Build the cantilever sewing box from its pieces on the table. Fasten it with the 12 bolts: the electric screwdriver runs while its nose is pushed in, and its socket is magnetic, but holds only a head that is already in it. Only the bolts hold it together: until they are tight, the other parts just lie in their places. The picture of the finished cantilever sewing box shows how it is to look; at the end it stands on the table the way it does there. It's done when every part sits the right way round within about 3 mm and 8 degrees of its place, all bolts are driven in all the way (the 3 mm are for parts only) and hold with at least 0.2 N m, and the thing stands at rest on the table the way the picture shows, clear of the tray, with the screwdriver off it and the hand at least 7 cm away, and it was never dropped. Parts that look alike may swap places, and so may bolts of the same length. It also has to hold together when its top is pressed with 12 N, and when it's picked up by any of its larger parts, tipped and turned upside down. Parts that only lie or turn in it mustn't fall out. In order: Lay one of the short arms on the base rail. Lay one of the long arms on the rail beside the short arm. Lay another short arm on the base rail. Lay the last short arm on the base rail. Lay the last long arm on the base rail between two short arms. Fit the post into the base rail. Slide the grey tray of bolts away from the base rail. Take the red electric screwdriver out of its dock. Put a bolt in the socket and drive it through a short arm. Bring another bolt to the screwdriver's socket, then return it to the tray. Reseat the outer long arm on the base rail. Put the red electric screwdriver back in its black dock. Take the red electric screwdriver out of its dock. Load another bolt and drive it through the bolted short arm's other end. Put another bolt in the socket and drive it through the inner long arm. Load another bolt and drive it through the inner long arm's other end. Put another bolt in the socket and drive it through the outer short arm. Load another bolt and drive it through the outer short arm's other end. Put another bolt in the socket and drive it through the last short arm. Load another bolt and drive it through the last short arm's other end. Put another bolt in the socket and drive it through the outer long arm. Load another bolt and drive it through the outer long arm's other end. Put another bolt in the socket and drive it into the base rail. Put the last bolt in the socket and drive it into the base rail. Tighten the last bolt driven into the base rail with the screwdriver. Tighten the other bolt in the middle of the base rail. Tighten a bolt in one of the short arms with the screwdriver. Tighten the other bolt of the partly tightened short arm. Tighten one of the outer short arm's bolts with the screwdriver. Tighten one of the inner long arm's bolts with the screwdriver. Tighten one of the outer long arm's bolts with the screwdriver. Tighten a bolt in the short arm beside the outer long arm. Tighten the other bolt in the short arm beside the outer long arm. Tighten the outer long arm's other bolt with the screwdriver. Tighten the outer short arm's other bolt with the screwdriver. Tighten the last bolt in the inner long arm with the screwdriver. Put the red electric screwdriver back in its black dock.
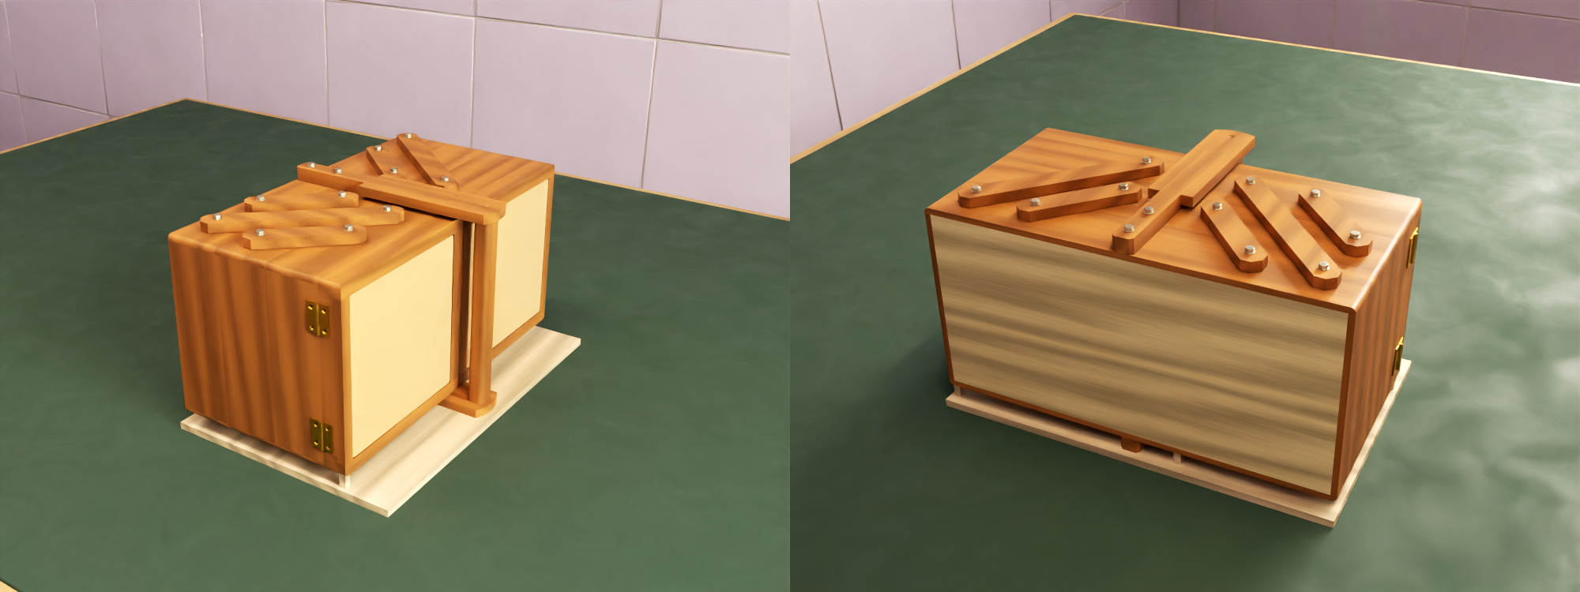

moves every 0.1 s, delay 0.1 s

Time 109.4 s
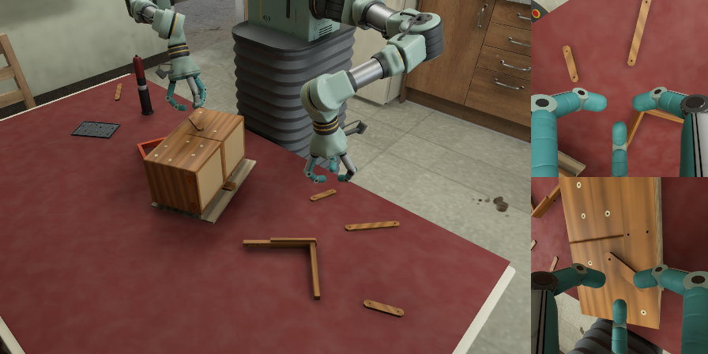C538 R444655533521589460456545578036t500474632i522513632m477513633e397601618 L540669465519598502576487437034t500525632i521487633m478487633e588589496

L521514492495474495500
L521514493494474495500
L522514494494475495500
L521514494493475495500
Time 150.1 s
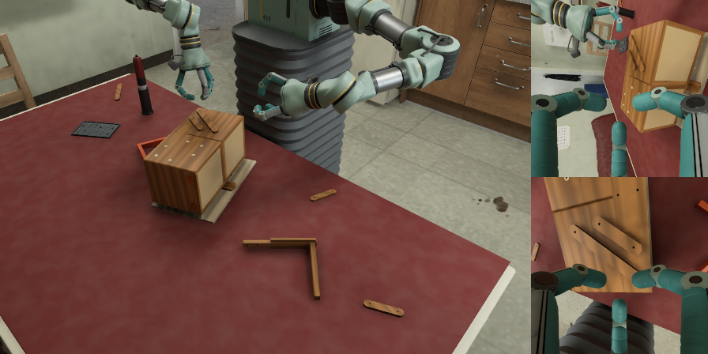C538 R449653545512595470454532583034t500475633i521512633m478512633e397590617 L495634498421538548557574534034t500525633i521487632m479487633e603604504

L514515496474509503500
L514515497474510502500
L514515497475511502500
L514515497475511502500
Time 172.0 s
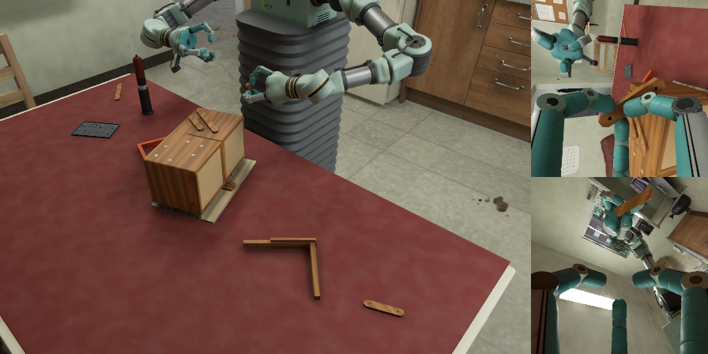C538 R456624572584501446554501584034t500475633i521512633m478512633e403637673 L484644545419526553552574543016t500514629i516495631m484494631e598615533

L487484511526495494500
L487484511526495494500
L487484511526495494500
L488485511526496494500
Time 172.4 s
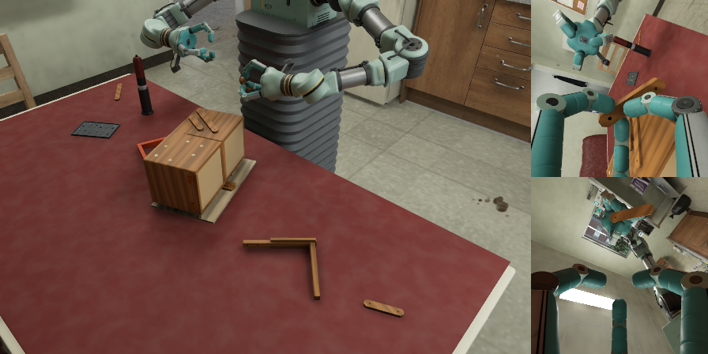C538 R456624572584501446554501584034t500475633i521512633m478512633e403637673 L481640548418518555554559561016t500514629i516495631m484494631e597617533

L488485511526496494500
L488485511525497493500
L488485511526497493500
L488485510525498493500
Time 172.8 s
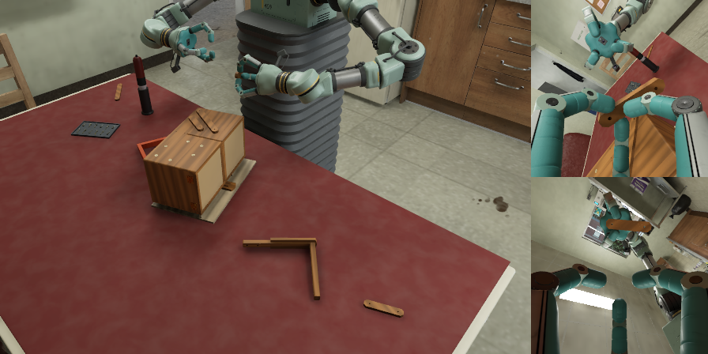C538 R456624572584501446554501584034t500475633i521512633m478512633e403637673 L477636551417510555554537576016t500514629i516495631m484494631e595618532

L488486510526498493500
L488487509525498493500
L489488509523499493500
L491490508518499495500
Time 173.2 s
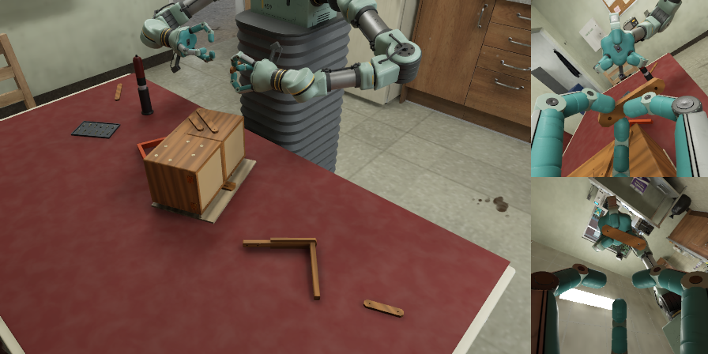C538 R456624572584501446554501584034t500475633i521512633m478512633e403637673 L474632553416502555555511583016t500514629i516495631m484494631e592619532

L494492506513499496500
hold
L499497502504500499500
L500498502
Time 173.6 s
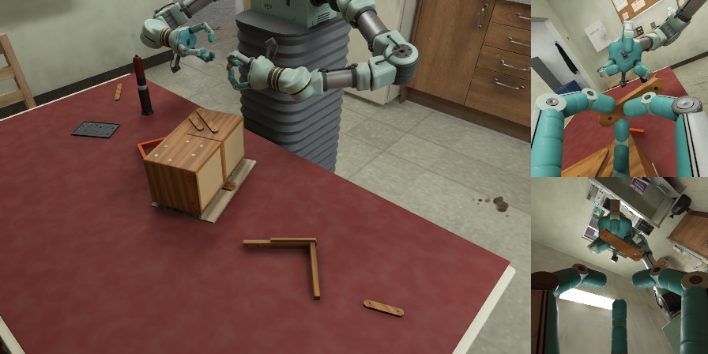C538 R456624572584501446554501584034t500475633i521512633m478512633e403637673 L472630554416498554554497584016t500514629i516495631m484494631e590620531

hold
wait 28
R503500499
R510503494500500501500
R521508486501500503500
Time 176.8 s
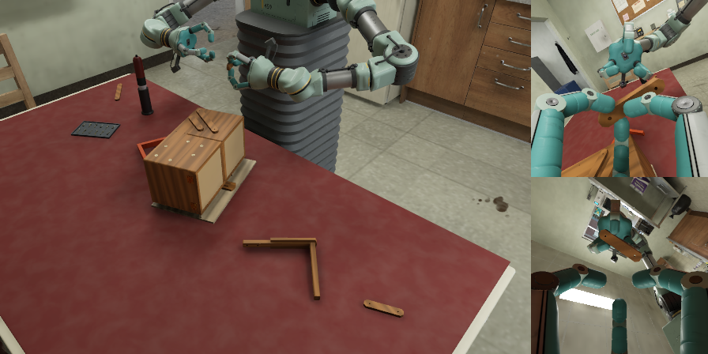C538 R457625572584501446554501584034t500475633i521512633m478512633e403637673 L472630555416497554554496584016t500514629i516495631m484494631e590620531

R533512476501501504500
R540513472501501505500
R539511475
R533507483
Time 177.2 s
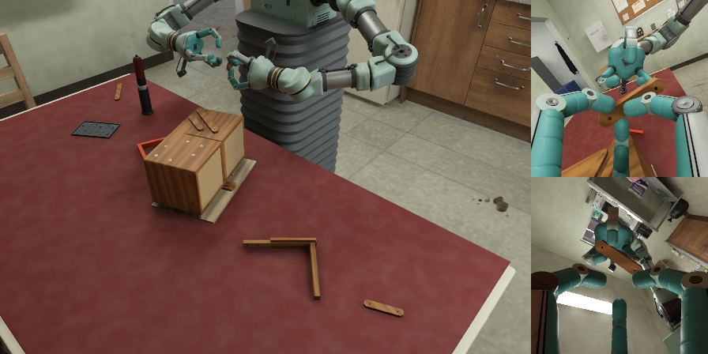C538 R464628566584504446554502584034t500475633i521512633m478512633e405638667 L472630555416497554554496584016t500514629i516495631m484494631e590620531

R525504491
R518502497t500501500m501500500 L500498502
R511500499
R507499501
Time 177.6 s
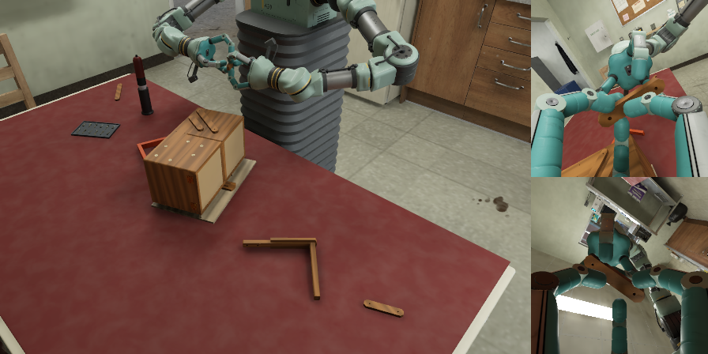C538 R473630561583506445555503584033t500475633i521512633m479512633e407639661 L472630555416497554554496584016t500514629i516495631m484494631e590620531

hold
hold
hold
Rt500501500i498499500m501499500
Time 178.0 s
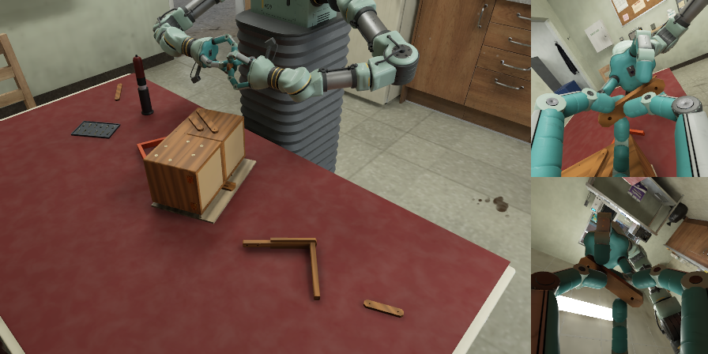C538 R474630561583506445555503584033t500476633i521512633m479512633e407639660 L472630554416497554554496584016t500514629i516495631m484494631e590620531

R500499501t500502499i496498498m503498498
Rt500504498i493496497m506496497
Rt500507497i491495495m509495495
Rm508495496
Rt500505498i494497497m507496497
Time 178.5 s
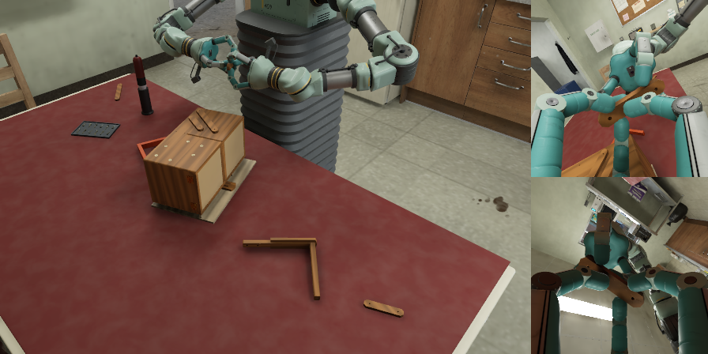C538 R474630561583506445555503584022t500480631i516509630m483509630e407639660 L472630554416497554554496584016t500514629i516495631m484494631e590620531

Rt500500501i497499499m504499499
Rt500499501
hold
hold
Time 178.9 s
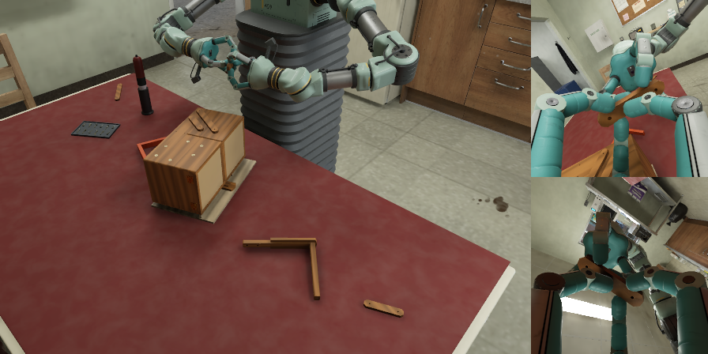C538 R474630561583506445555503584020t500483630i516508631m484509631e407639660 L472630554416497554554496584016t500514629i516495631m484493631e590620531

hold
Rt500501500i495499498m505498498
Rt500502499i494498497m506497497
Ri493498496m506497496
Rt500504499i491497496m508496496
Rt500503499i492497496
R500498501
R500497501t500498501i495499498m506499498
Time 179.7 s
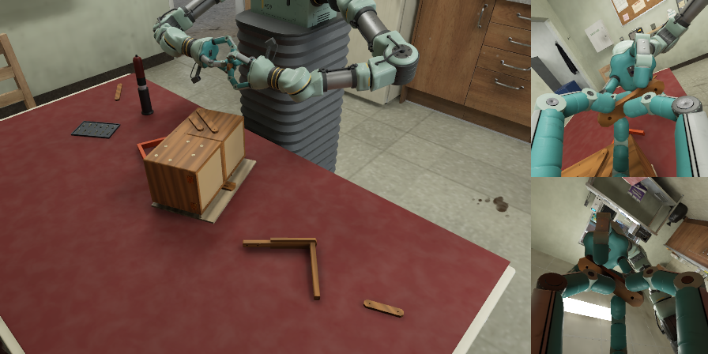C538 R474630561583506445555503584016t500486629i515507631m484507631e407639660 L472630554416497554554496584016t500514629i516495631m484493632e590620531

R499497501t500499500i493498496m508498496
Rt500501500i492498496
hold
Rt500501500i492497496
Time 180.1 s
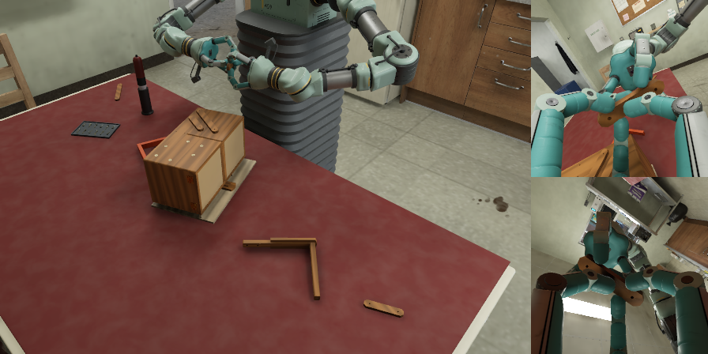C538 R474630561583506445555503584017t500486629i516507631m484507631e407639660 L472630554416497554554496584016t500514629i516495631m484493632e590620531

Rm508497495
hold
L500499502
hold
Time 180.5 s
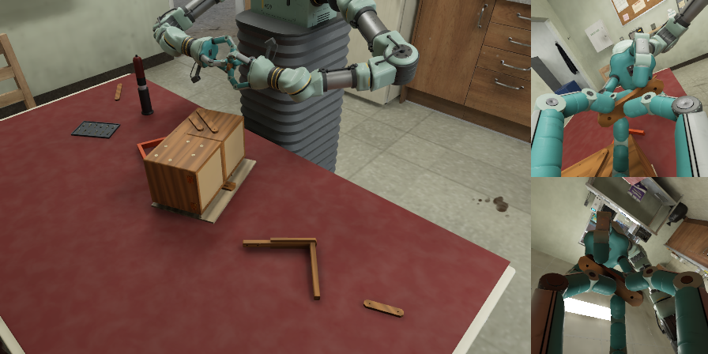C538 R474630561583506445555503584016t500487629i516507631m484507631e407639660 L472630554416497554554496584016t500514629i516494631m484493632e590620531

hold
hold
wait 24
Lt500501500i493501497m506501496
L501499502t500503502i497499499m503499499
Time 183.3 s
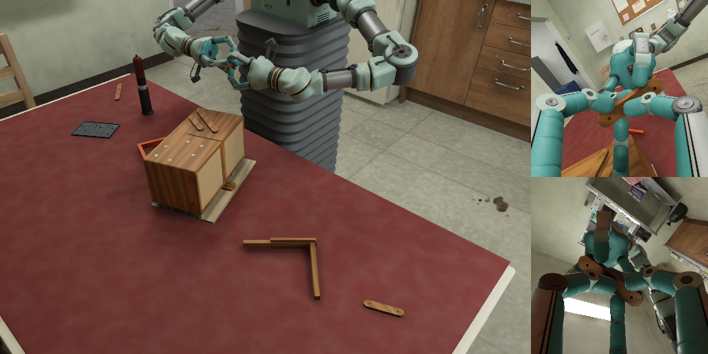C538 R474630561583506445555503584016t500487629i515507631m484506631e407639660 L472630554416497554554496584016t500514629i516494631m484493632e590620531

Lt500508503i502495501m497496501
Li504495501m496496501
L501499501i504495502m496496501
Lt500502501i503498501
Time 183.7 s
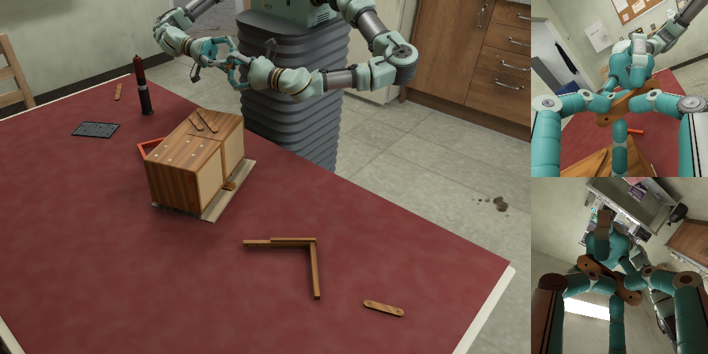C538 R474630561583506445555503584015t500487629i515505631m484505631e407639660 L472630554416497554555496584026t500521632i518490632m482490632e590620531

Li501499500m499499500
Lt500501500
L503499501t500503500i502499500m498499500
L507499500
L515500499t500502500
